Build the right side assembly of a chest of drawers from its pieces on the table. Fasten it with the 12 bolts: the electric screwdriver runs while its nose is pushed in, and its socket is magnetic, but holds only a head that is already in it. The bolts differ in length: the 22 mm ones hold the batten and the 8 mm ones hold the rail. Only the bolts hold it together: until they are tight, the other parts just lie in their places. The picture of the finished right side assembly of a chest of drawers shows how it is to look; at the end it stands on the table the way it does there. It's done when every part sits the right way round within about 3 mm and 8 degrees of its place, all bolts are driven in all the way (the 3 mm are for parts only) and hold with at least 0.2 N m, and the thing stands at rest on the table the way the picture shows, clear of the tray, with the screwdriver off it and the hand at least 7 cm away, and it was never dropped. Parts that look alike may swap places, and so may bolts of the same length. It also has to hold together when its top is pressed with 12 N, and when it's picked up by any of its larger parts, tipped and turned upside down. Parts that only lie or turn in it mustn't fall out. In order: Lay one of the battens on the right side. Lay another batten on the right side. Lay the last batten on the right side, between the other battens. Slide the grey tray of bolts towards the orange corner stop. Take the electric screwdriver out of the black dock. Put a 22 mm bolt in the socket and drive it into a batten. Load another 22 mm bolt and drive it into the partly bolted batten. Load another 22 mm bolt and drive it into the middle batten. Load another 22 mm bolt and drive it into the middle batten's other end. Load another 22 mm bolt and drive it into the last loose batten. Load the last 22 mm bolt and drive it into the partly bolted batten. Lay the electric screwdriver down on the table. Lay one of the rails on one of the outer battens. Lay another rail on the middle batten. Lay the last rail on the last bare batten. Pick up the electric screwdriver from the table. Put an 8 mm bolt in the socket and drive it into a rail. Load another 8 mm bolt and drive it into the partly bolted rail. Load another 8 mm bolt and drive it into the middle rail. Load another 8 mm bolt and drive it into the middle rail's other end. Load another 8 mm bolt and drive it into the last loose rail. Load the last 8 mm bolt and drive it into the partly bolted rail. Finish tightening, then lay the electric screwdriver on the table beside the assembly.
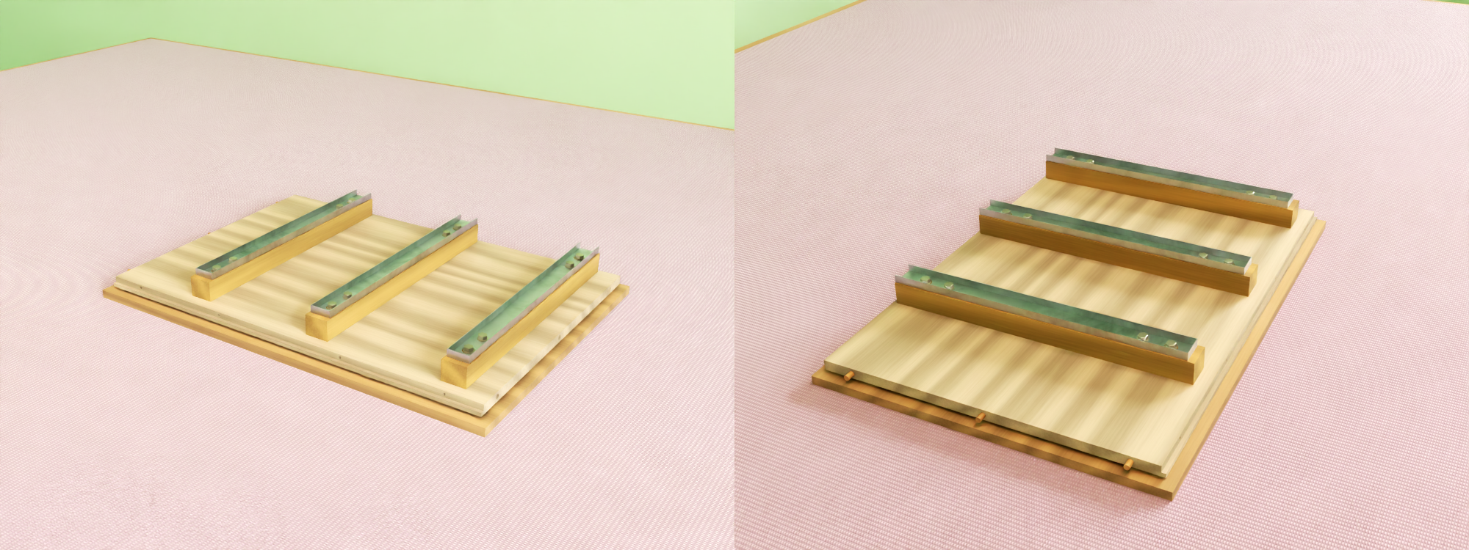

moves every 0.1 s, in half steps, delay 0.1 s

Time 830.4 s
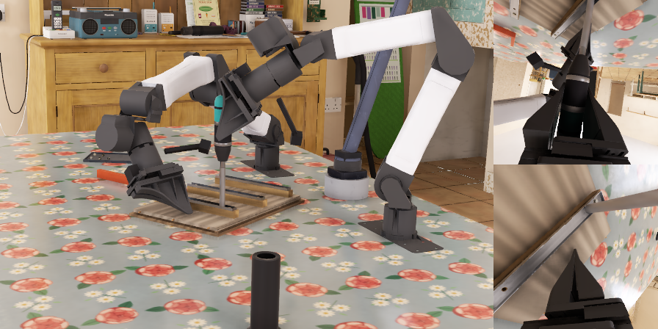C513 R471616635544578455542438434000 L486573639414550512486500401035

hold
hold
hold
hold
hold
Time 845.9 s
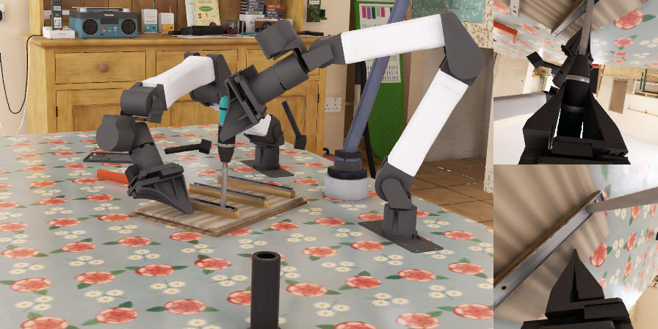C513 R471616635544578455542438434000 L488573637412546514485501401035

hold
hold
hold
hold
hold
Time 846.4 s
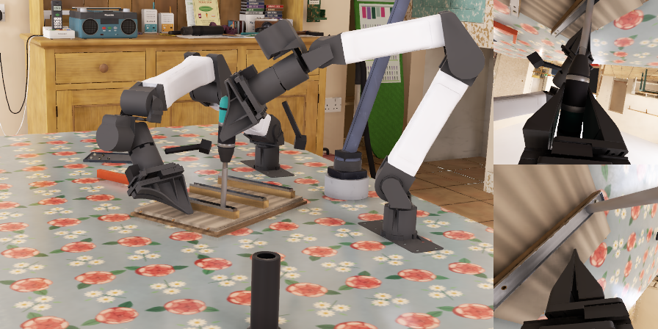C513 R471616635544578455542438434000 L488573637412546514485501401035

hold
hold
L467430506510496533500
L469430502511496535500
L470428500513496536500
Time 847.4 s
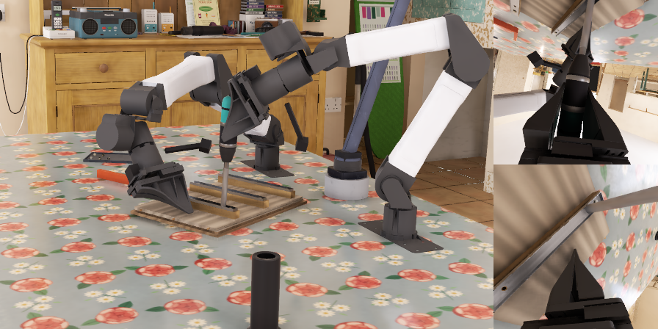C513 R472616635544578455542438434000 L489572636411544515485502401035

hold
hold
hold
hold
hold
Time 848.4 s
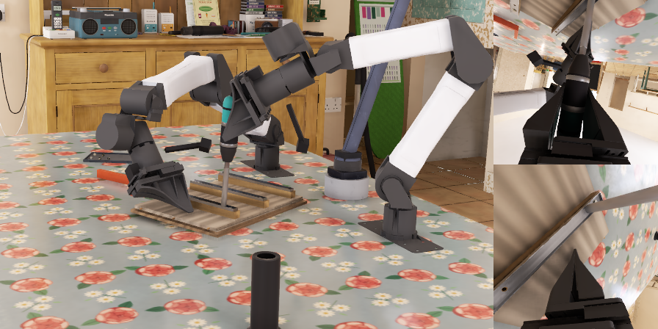C513 R472616635544577455542437434000 L489572636411542515484503401035

hold
hold
hold
hold
hold
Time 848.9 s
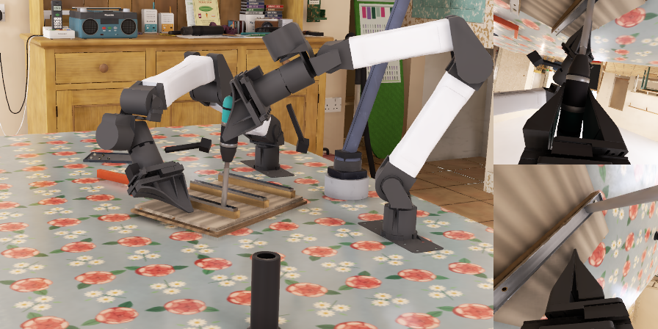C513 R472616635544577455542437434000 L489572636410542515484503401035

hold
hold
hold
hold
R463560530
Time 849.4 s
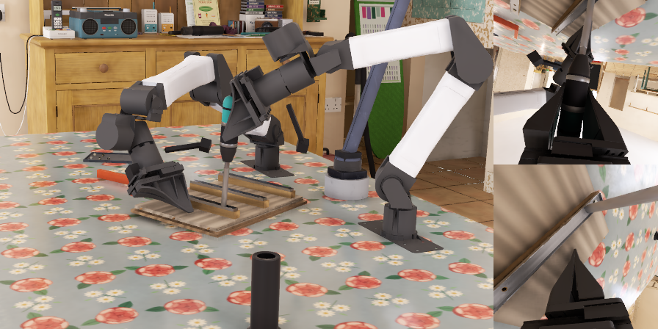C513 R472616635544577455542437434000 L489572636410542515484503401035

hold
hold
hold
hold
hold
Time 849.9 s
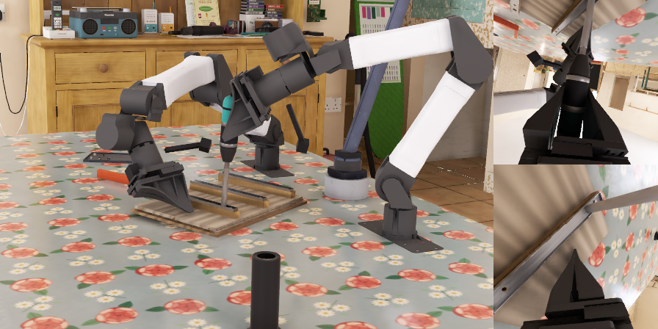C513 R472616635544577455542437434000 L489572636410542515484503401035

hold
hold
hold
hold
hold
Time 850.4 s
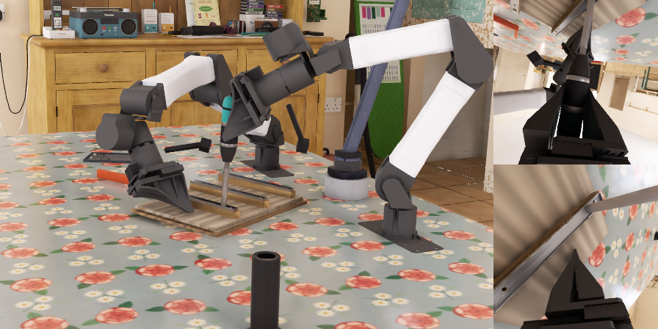C513 R472616635544577455542437434000 L489572636410542515484503401035

hold
hold
hold
hold
hold
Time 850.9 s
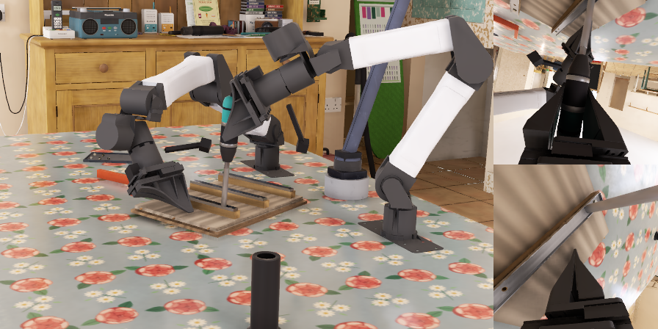C513 R472616635544577455542437434000 L489572636410542515484503401035

hold
hold
hold
hold
hold
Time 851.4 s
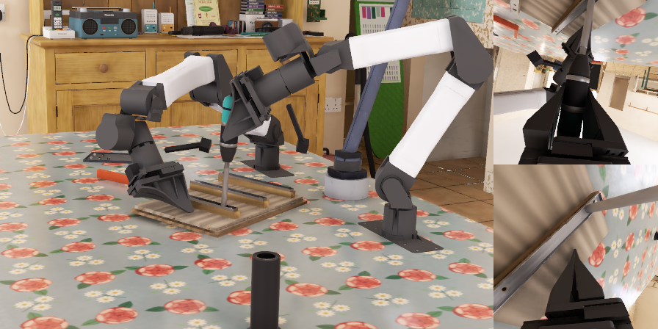C513 R472616635544577455542437434000 L489572636410542515484503401035

hold
hold
hold
hold
hold
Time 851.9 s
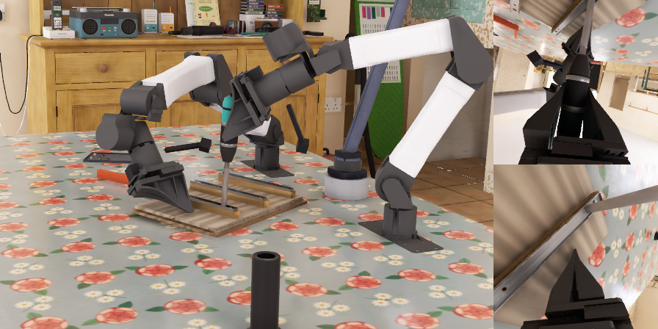C513 R472616635544577455542437434000 L489572636410542515484503401034

hold
hold
hold
L469432502511496531500
L469440502509494525500
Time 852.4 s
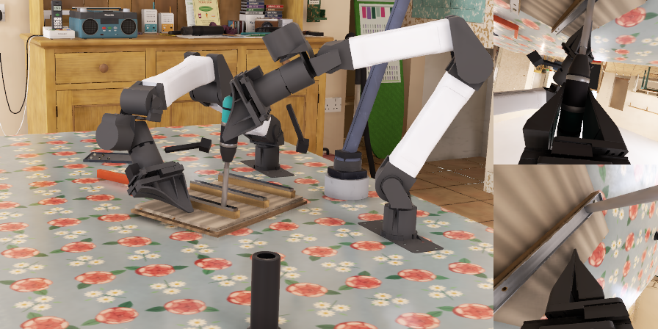C513 R472616635544577455542437434000 L489572636410542515484503401034

L466448503508494523500
L465448505507494520500
L465448507505494519500
L465448505506494518500
L465448505506492518500
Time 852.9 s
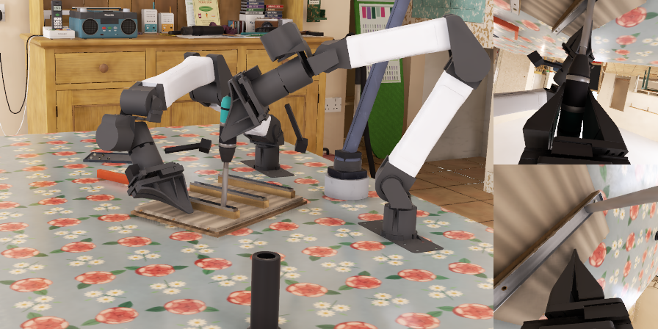C513 R472616635544578455542438434000 L488573636411543515484502401034

L465448505506492518500
L466446503506492518500
L465448505504492517500
L465448505504494517500
L465450505504494517500
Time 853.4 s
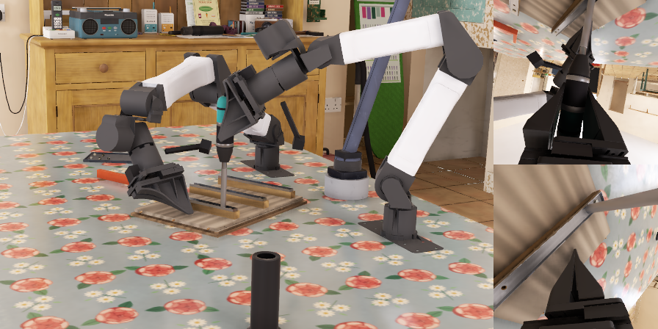C513 R471616635544578455542438434000 L487573637413547514485501401034

L468454504504494517500
L475462502503494514500
L480468500503494512500
hold
L481468498
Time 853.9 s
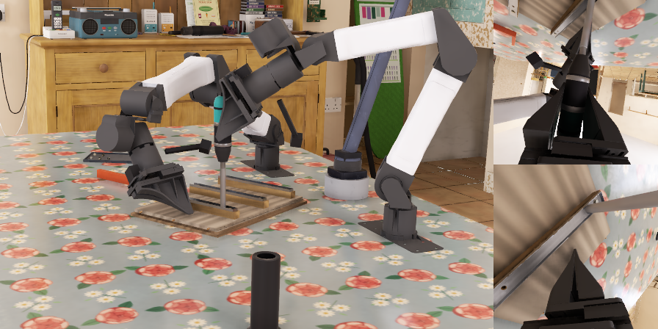C513 R471616635544578455542438434000 L486573638414549513485500401034

L484472497503496512500
L486474498502496512500
hold
hold
hold
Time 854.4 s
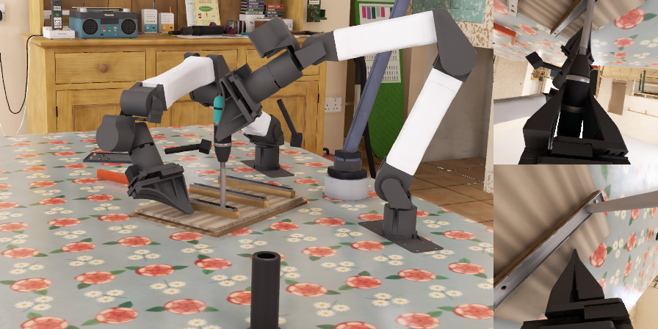C513 R471616635544578455542438434000 L486573638414549513485501401034

hold
hold
hold
hold
hold
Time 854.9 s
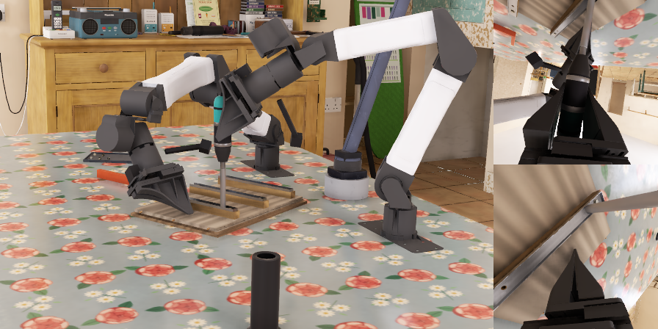C513 R471616635544578455542438434000 L486573638414549513486500401034

hold
hold
hold
hold
hold
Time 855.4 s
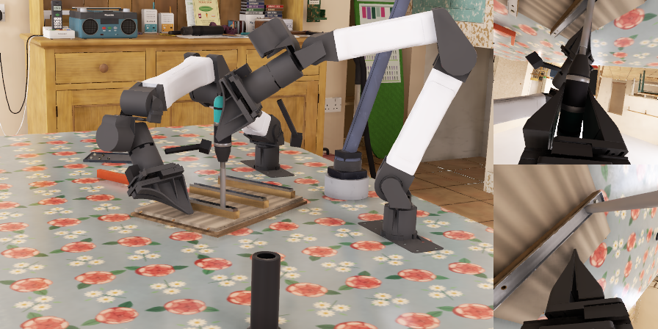C513 R471616635544578455542438434000 L486573638414549513486501401034

hold
hold
hold
hold
hold
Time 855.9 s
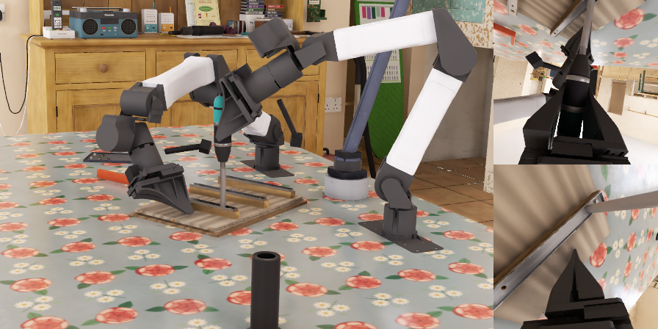C513 R471616635544578455542438434000 L486573638414549513486501401034

hold
hold
hold
hold
hold
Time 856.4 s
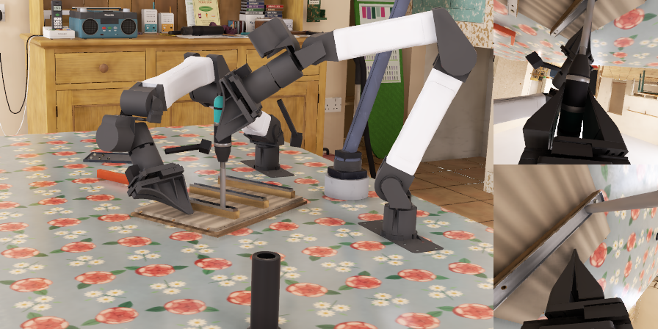C513 R471616635544578455542438434000 L486573638414549513486501401034

hold
hold
hold
hold
hold
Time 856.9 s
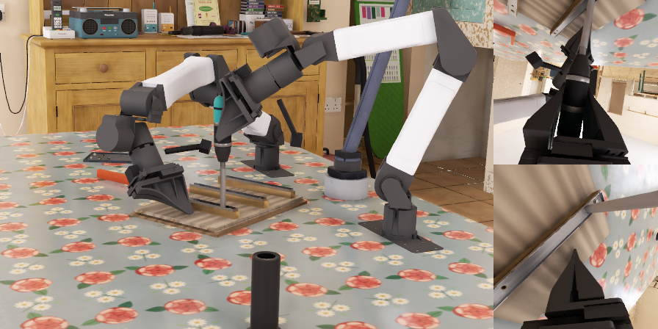C513 R471616635544578455542438434000 L486573638414549513486501401034

hold
hold
hold
hold
hold
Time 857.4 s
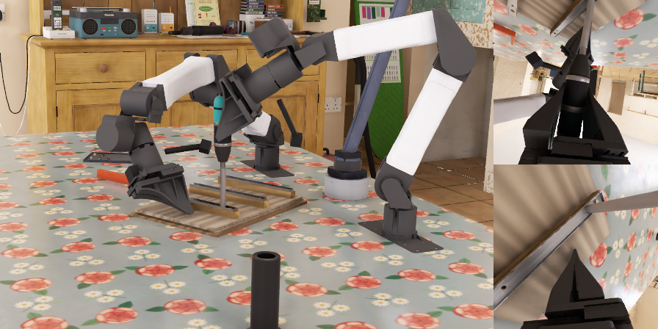C513 R471616635544578455542438434000 L486573638414549513486501401034

hold
hold
hold
hold
hold
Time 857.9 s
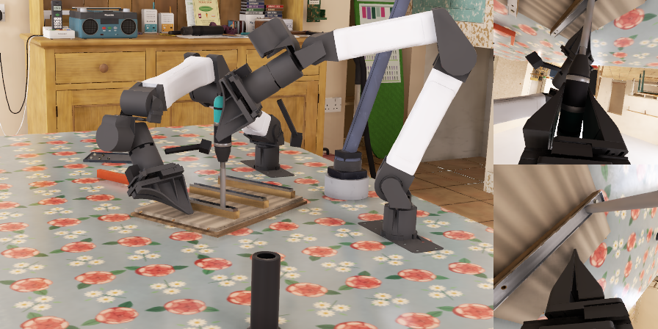C513 R471616635544578455542438434000 L486573638414549513486501401034

hold
hold
hold
hold
hold
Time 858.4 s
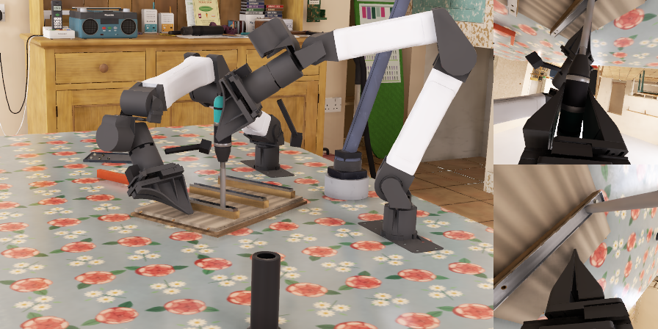C513 R471616635544578455542438434000 L486573638414549513486501401034

hold
hold
hold
hold
hold
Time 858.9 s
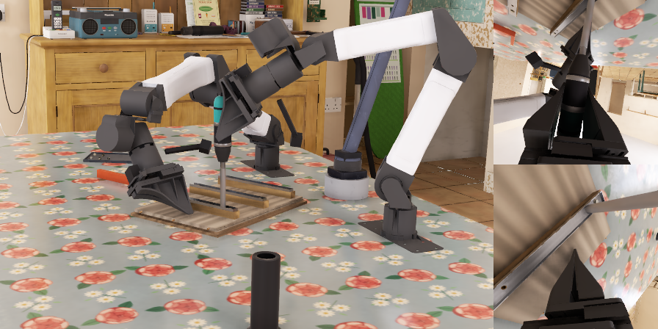C513 R471616635544578455542438434000 L486573638414549512486501401034

hold
hold
hold
hold
hold
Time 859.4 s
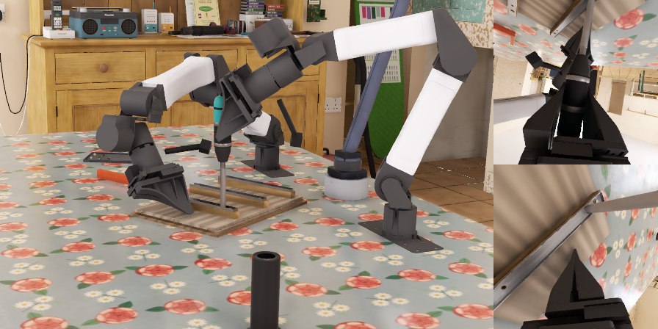C513 R471616635544578455542438434000 L486573638414549512486501401034

hold
hold
hold
hold
hold
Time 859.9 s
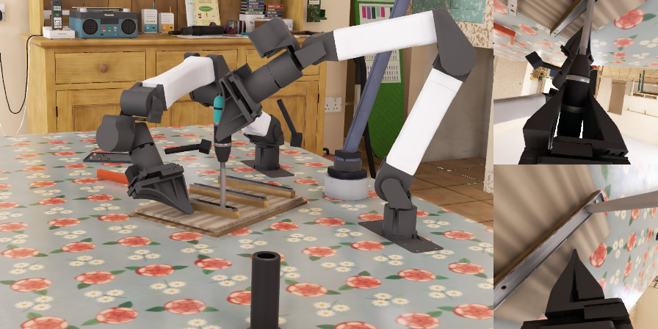C513 R471616635544578455542438434000 L486573638414549512486501401034

hold
hold
hold
hold
hold
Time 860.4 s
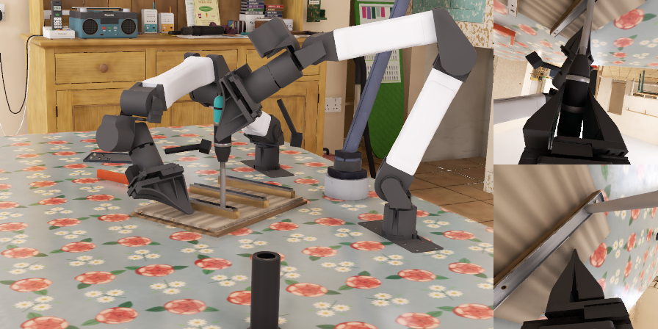C513 R471616635544578455542438434000 L486573638414550512486501401034

hold
hold
hold
hold
hold
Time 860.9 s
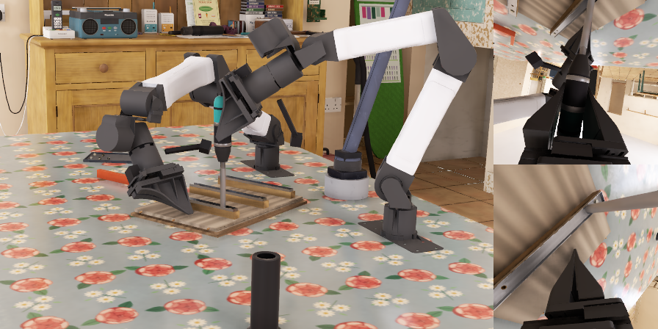C513 R471616635544578455542438434000 L486573638414550512486501401034

hold
hold
L482468501503500514500
L477460503503504519500
L475458507503506519500
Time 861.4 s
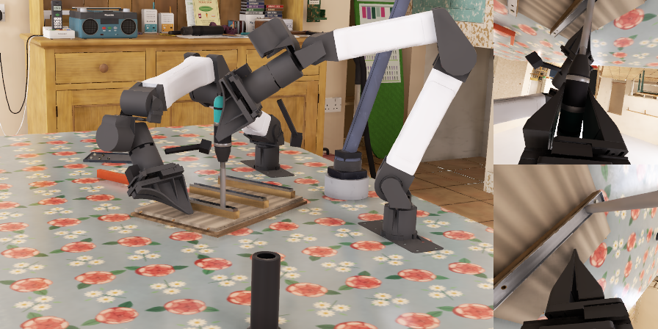C513 R471616635544578455542438434000 L486573638414549512486501401034

L475456509502510520500
hold
hold
L475458507503506519500
hold
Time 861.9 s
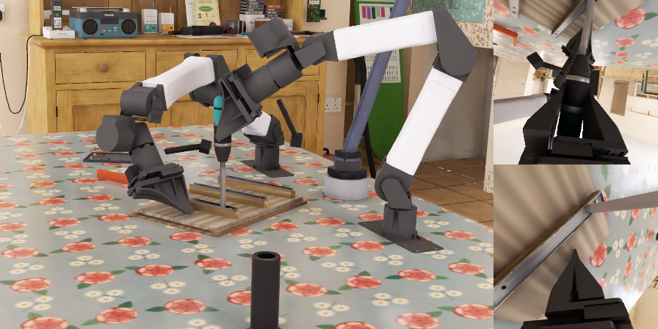C513 R471616635544578455542438434000 L486573638414549515483500401034

hold
hold
hold
hold
hold
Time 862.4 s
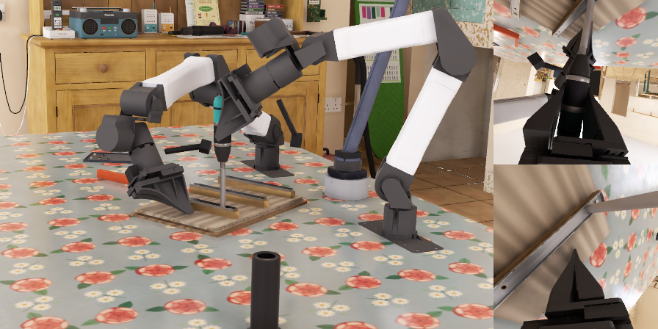C513 R471616635544578455542438434000 L486573638415549516482500402034

hold
L476456505503504519500
L475456502502506520500
L475456502502508520500
L474456504500510520500
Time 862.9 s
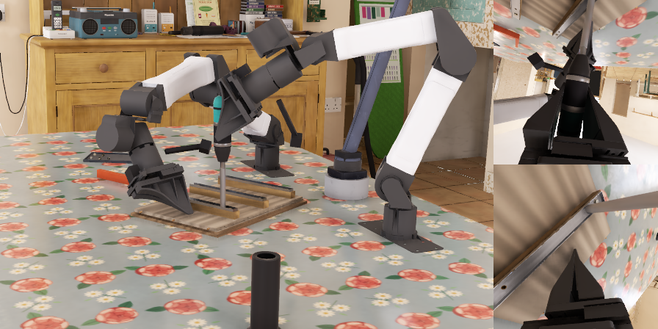C513 R471616635544578455542438434000 L485573638415550516481500402034

hold
hold
L476456505502504520500
hold
hold
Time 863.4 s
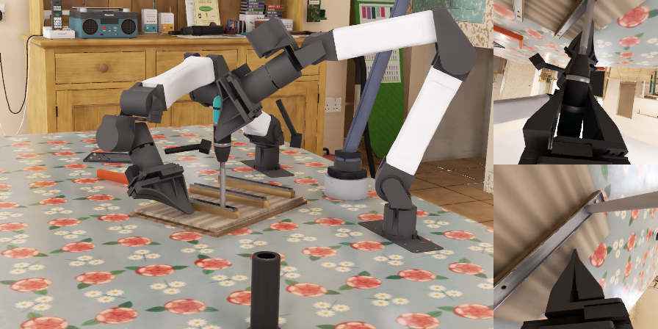C513 R471616635544578455542438434000 L485573638415550519478500403034

hold
hold
hold
hold
L475456502502504520500
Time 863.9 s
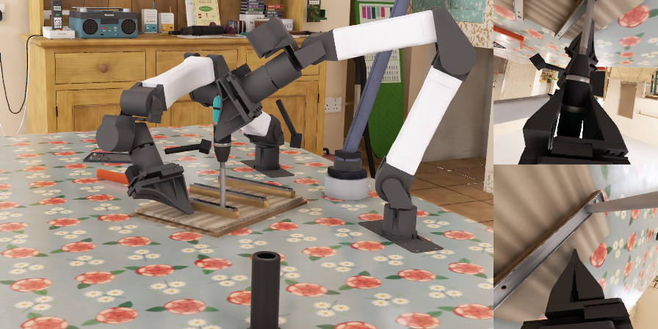C513 R471616635544578455542438434000 L485573638415550520477500403034

L477456503502506520500
L477456503502510520500
L478458506500512520500
L478458506
hold
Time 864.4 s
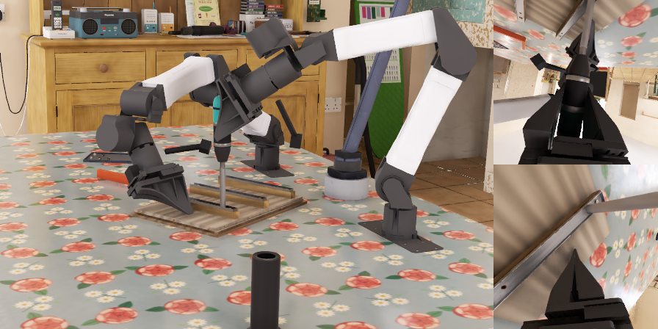C513 R471616635544578455542438434000 L485573638416549522474500403034

hold
hold
hold
hold
hold
